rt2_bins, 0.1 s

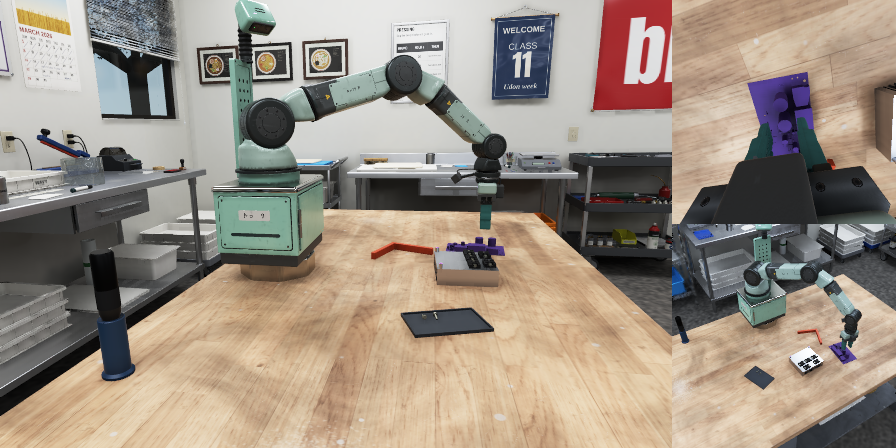R 549 261 81, 1 0 -100, -10 -100 0, 35. Camera 391 -1065 372, -21 95 -22, 98 21 -2

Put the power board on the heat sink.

0 127 129 126 128 128 128 160
